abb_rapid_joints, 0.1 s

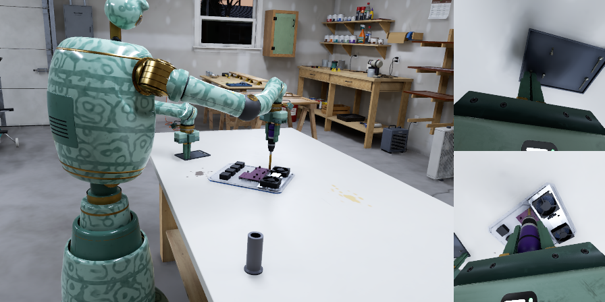R joints 73 37 -53 66 106 -125 -112, 595 -335 156, 0 0 -100, -7 -100 0, 32. L joints 64 16 -80 85 91 -105 0, 463 46 15, 0 0 -100, 98 -18 0, 2. Torso joints 306. Base. Camera -716 -1222 557, 73 63 -28, 66 -75 4
T_ROB_R: MoveAbsJ [73.0,36.8,-52.8,66.3,106.5,-124.8,-112.1], vmax, fine, tool0;
T_ROB_R: g_MoveTo 31.7;
T_ROB_L: MoveAbsJ [63.9,16.1,-79.8,85.1,90.6,-105.2,0.0], vmax, fine, tool0;
T_ROB_L: g_MoveTo 1.7;
Set_torso [306.0];
Set_base [0.0,0.0,0.0];

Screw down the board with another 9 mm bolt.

T_ROB_R: MoveAbsJ [74.6,37.6,-53.1,67.9,109.3,-126.9,-109.7], vmax, fine, tool0;
T_ROB_R: g_MoveTo 0.1;
T_ROB_L: MoveAbsJ [63.9,16.1,-79.8,85.1,90.5,-105.1,-0.1], vmax, fine, tool0;
T_ROB_L: g_MoveTo 0.4;
Set_base [0.1,0.2,0.0];
